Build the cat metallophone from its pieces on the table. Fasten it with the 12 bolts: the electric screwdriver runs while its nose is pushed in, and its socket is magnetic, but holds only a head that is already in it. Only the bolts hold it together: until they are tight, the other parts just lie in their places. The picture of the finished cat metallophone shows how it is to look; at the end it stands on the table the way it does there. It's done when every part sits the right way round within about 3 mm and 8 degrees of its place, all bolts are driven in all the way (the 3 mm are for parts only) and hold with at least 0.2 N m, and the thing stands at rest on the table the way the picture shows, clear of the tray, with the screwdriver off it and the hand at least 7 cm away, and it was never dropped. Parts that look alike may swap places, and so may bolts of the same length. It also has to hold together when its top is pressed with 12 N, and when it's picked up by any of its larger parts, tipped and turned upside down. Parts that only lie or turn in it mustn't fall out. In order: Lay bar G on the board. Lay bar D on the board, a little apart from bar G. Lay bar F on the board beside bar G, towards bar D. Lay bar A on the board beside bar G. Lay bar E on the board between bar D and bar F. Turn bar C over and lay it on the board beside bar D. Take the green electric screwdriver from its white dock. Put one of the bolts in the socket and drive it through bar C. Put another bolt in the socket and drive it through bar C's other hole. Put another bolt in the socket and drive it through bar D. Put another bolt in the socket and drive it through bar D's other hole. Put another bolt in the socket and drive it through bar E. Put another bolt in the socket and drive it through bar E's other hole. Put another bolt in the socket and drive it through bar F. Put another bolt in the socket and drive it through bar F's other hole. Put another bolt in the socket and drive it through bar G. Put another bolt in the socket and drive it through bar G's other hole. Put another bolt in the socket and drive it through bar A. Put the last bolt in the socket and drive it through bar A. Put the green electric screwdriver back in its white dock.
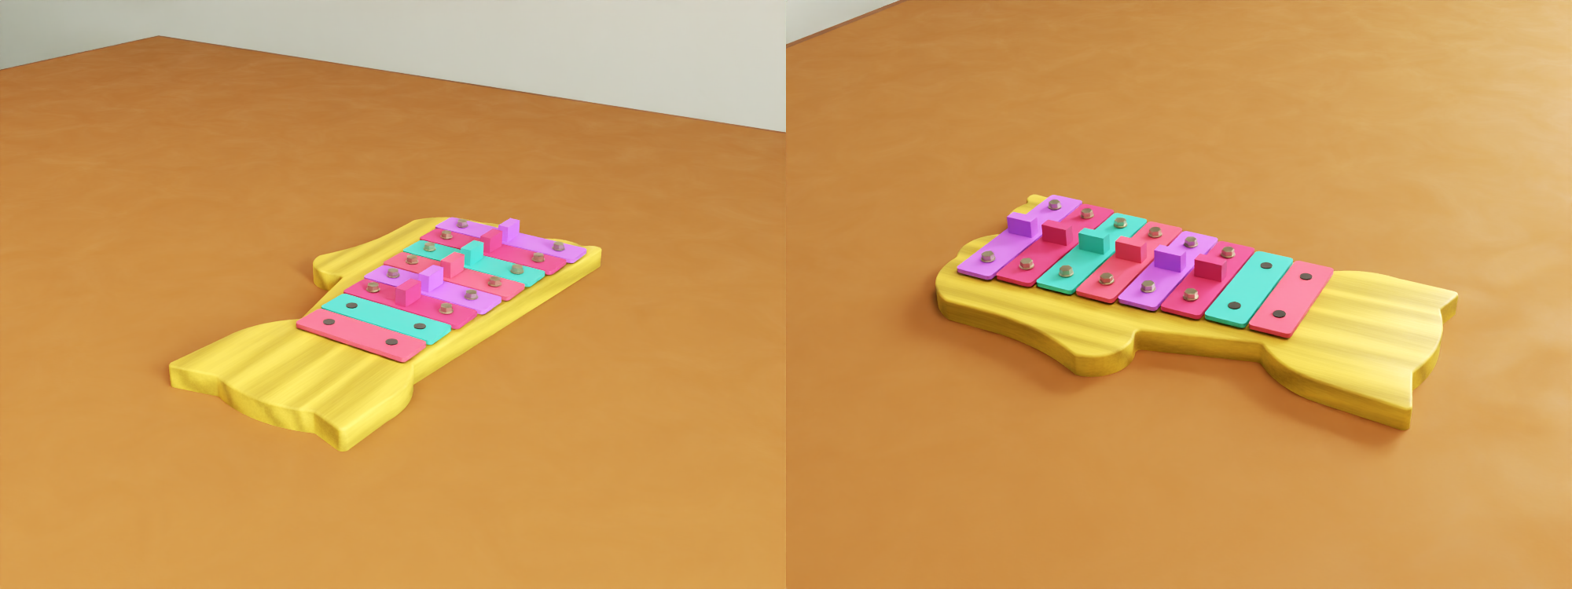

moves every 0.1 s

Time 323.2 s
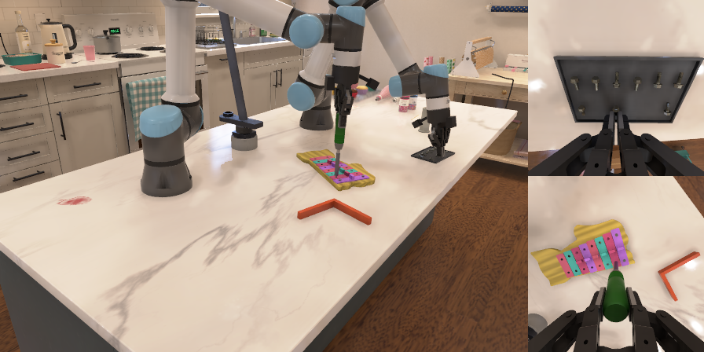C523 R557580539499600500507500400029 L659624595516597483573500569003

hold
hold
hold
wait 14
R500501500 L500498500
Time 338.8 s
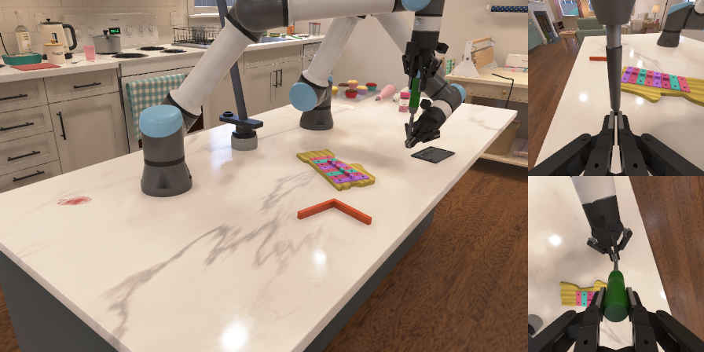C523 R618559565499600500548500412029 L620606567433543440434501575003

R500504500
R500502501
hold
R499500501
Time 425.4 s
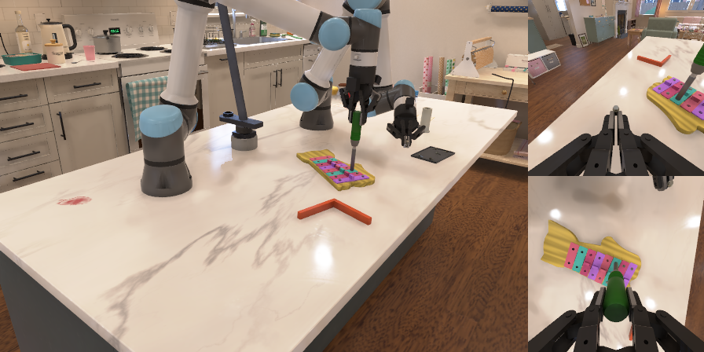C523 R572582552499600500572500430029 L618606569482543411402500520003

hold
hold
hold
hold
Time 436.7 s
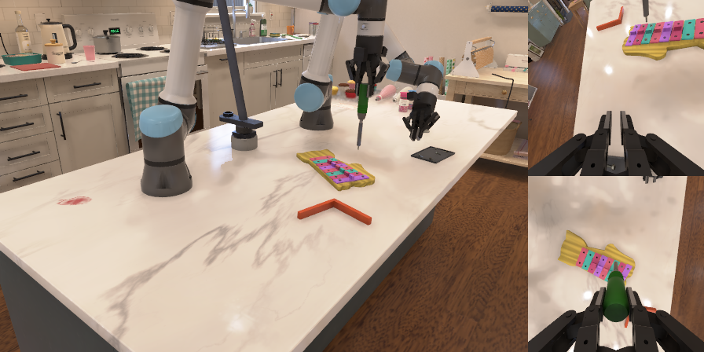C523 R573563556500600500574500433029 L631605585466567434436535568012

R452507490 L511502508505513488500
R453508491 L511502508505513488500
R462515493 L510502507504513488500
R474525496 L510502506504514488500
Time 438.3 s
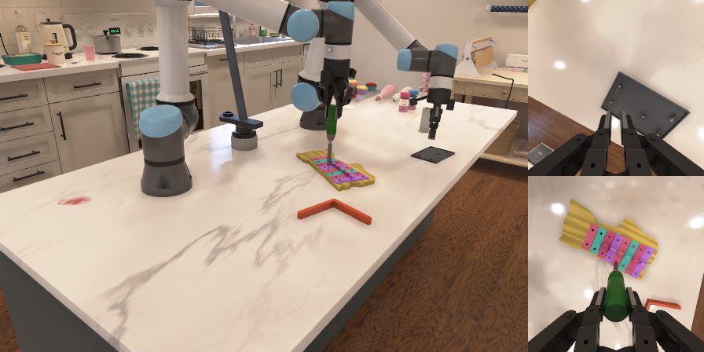C523 R553578552500600500574500433029 L650608598490596474534528590012

L511502507503513488500
L511502508504514487500
L511502507504513487496
L511504506503513488500
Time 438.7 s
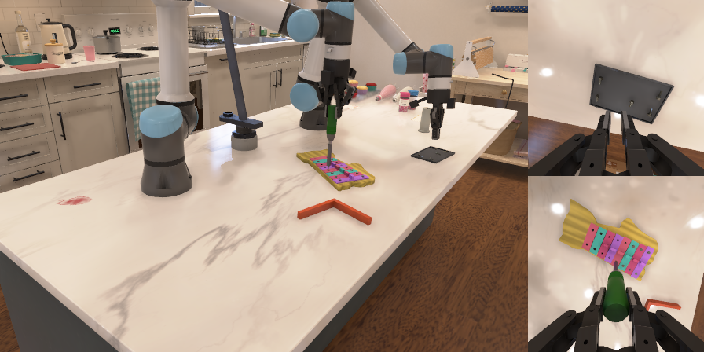C523 R553578552500600500574500433029 L655609601504598480556515581010

L512507505503513488500
L513511504504512488500
L511518502503509491500
L508525499502506494500
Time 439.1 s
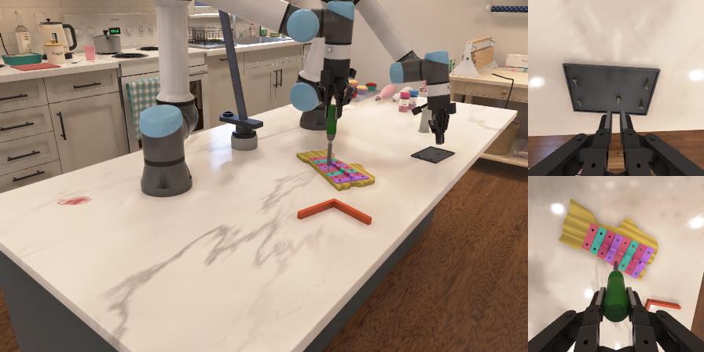C523 R553578552500600500574500433029 L660614602514597483569503572011

L506523498501503497500
L504516498500501498500
L502508498
hold
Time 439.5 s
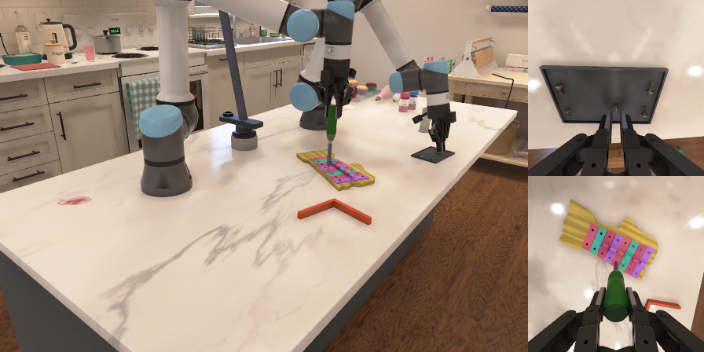C523 R553578552500600500574500433029 L661622601517597483572500570011

hold
hold
hold
hold
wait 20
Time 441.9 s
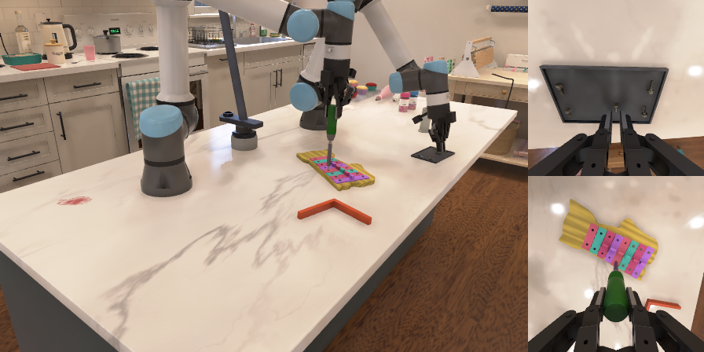C523 R553578552500600500574500433029 L661622601517597483572500570011

hold
hold
hold
hold
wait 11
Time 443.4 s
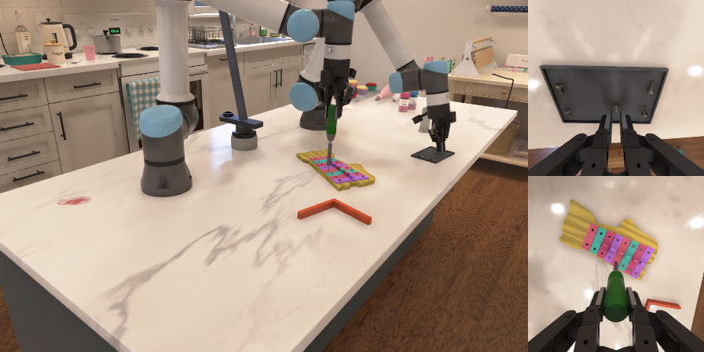C523 R553578552500600500574500433029 L661622601517597483572500570011

hold
hold
hold
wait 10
L500501500
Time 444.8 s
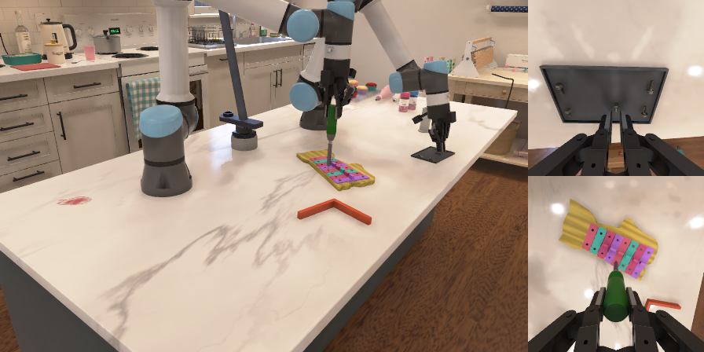C523 R553578552500600500574500433029 L661622601517597483572500570011

L500503500
R501500500 L501505500500501500500
L501505499
L500504499
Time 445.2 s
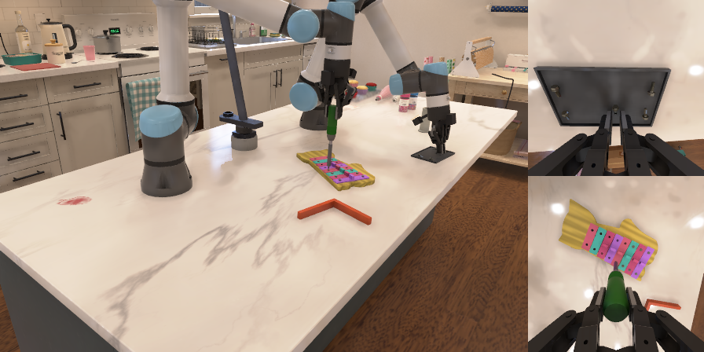C523 R553578552499600500574500433029 L662623601517597483572500569011

R500500501
hold
R500500500
L500500500500500500489
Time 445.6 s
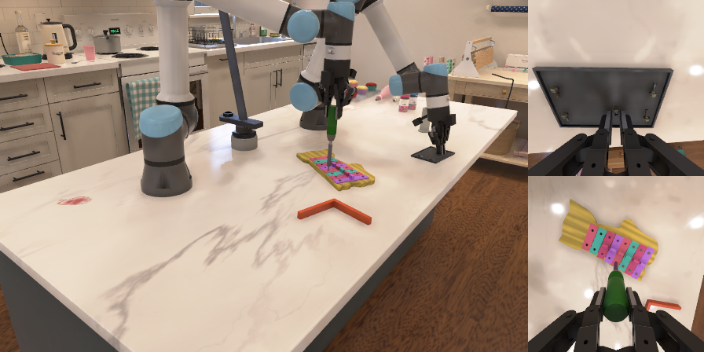C523 R553578552499600500574500433029 L662624601517597483572500569011

R500500500
hold
R500500500
hold
R500500500
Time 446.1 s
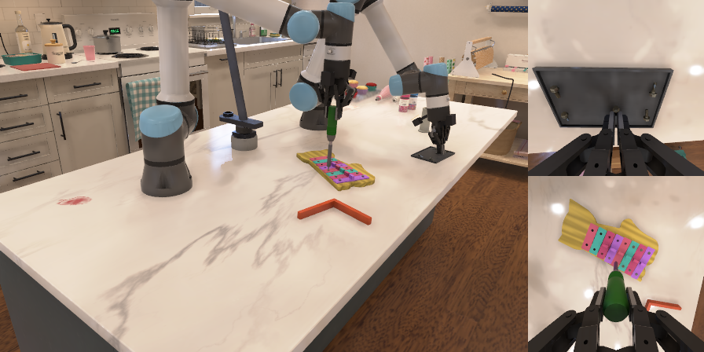C523 R553578552500600500574500433029 L662624601517597483572500569003

R500500500
R500501500
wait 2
R500500500
hold
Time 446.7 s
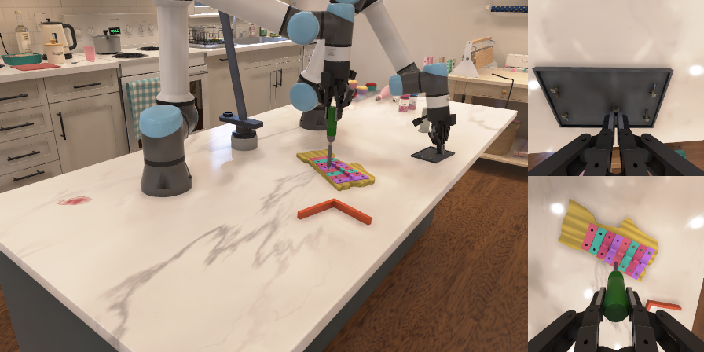C523 R553579552500600500574500433029 L662624601517597483572500569003

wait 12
R500500500
R500501500
R500502500
R500502500
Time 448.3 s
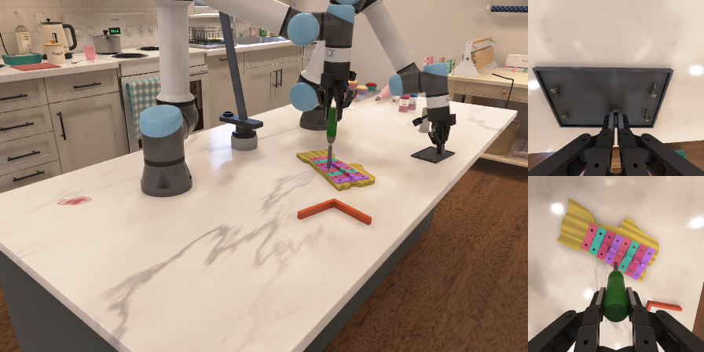C523 R553580552500600500574500433029 L662624601517597483572500569003

hold
R500501499
hold
R500501500
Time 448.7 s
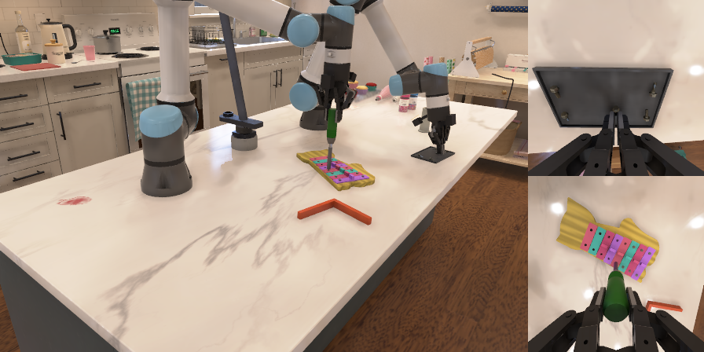C523 R553580552500600500574500433029 L662624601517597483572500569003

hold
hold
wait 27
R500502500 L500494501
R500503500 L500486501
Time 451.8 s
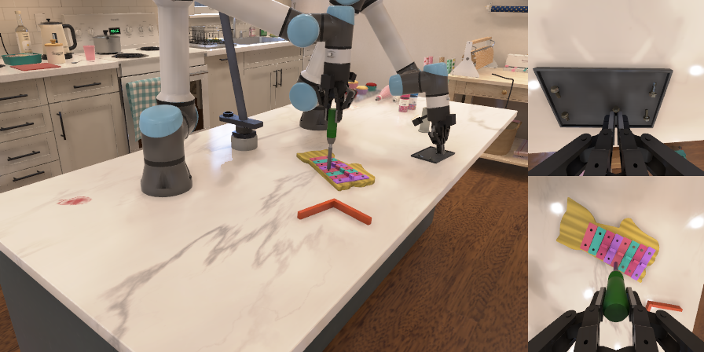C523 R553580552500600500574500433029 L662623601517597483572500569003

R500504500 L498475499500499502500
R500505500 L496466497500497504500
R500505501 L492468494501493508500
R500505501 L488477491501490513500
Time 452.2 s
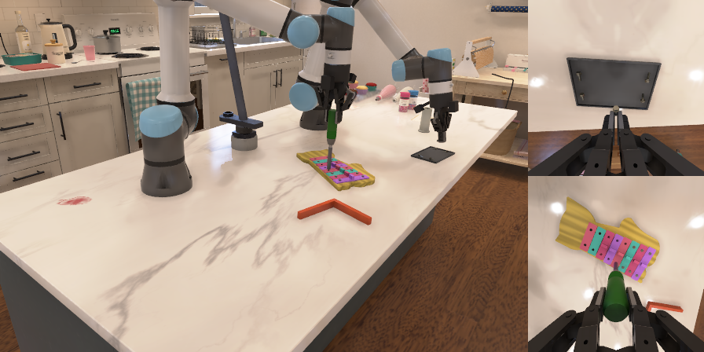C523 R553581552499600500574500433029 L660612600514598483569503572003

L487486490501489515500
R500504500 L486491490501488515500
L486496490501488515500
R500504500 L486499489500488515500
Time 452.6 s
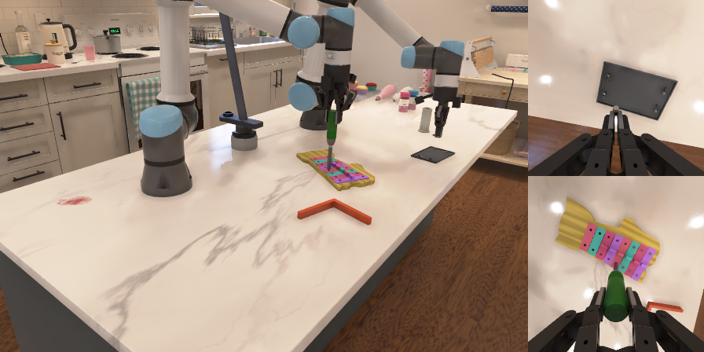C523 R553581552499600500574500433029 L654606595494599485552516584003

R499504500 L486501490500488515500
L486500489500488515500
R500504500 L486500489501488514500
L486501489501488514500
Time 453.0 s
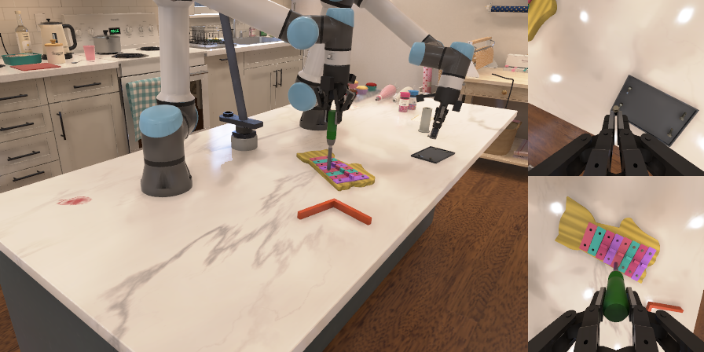C523 R553582552500600500574500433029 L647606591476596483531524592003

R500504500 L486501489500488515500
R500505500 L486500489500488515500
L486501490500488515500
L486501490500488515500
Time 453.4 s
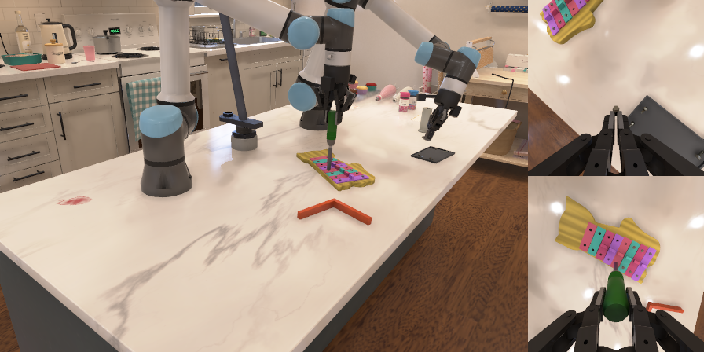C523 R553582552499600500574500433029 L641606586459589478508528596003

L487501489500488514500
L487500489500489514500
L487500489500489515500
L487500488500488515500
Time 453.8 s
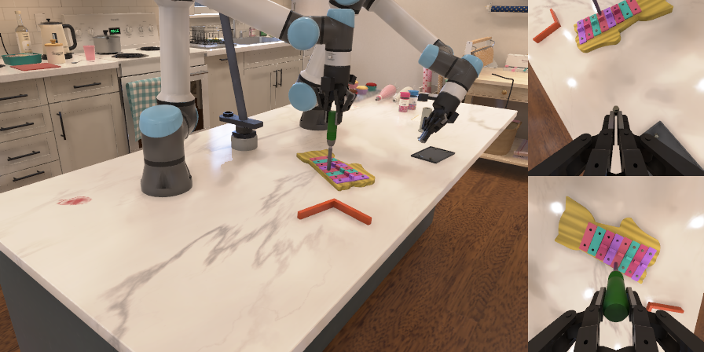C523 R553582552499600500574500433029 L635606581446578470485526595003

L487500488500488514500
L487500488500488514500
L487500489500488514500
L487501489500488515500
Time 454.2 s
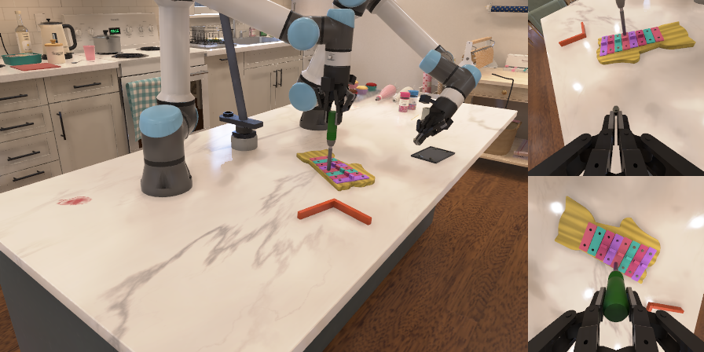C523 R553582552499600500574500433029 L629606576437566459462520591003

L487500489500488514500
L487499489501488514500
L487499490501488514500
L488500490500488514500
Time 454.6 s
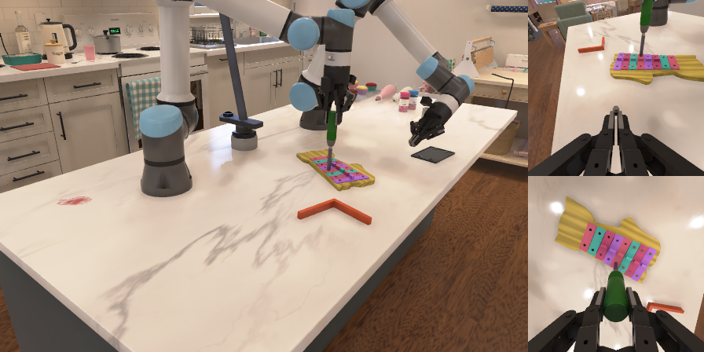C523 R553582552499600500574500433029 L624606571432552448444508582003

L490500491500490512500
L492500493500492509500
L495500496500495506500
R500503500
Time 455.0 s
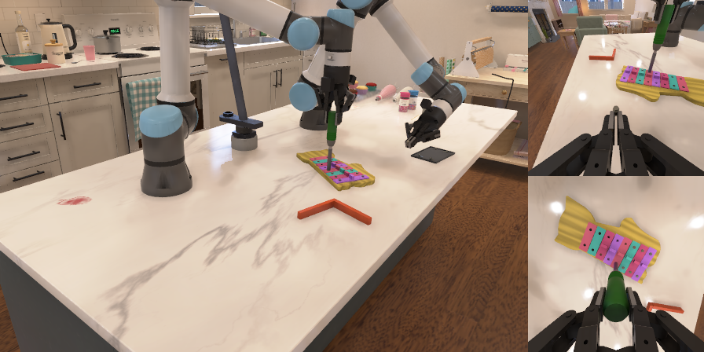C523 R553582552499600500574500433029 L620606567432543440433499575003

hold
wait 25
R500502500
R500499500
R500495500
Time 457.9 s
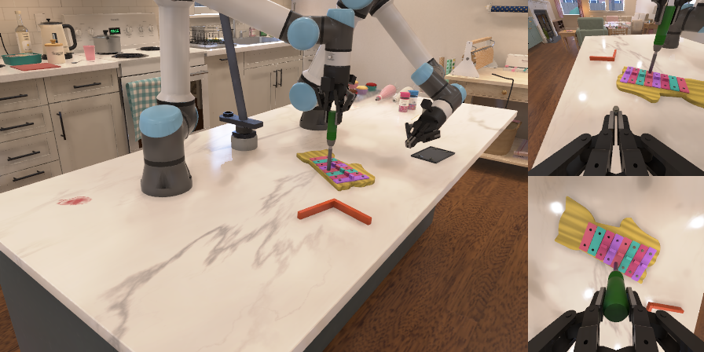C523 R553582552499600500574500433029 L620606567432542440433499574003

R500493500
R500488500
R500480499
R502474499
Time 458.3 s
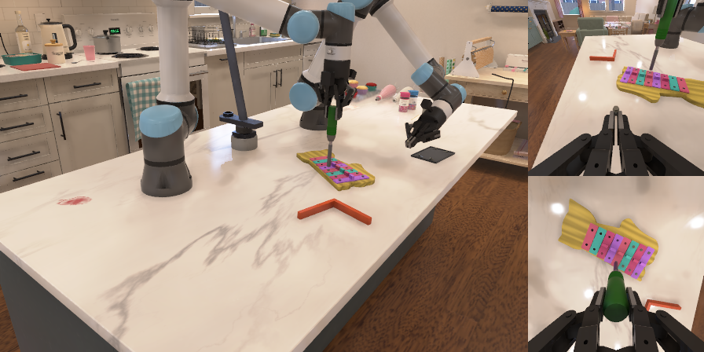C523 R553577552500600500574500433029 L620606567432542440433499574003

R507465501500501500500
R514461504500504500500
R526465507500507500500
R538472509500510501500
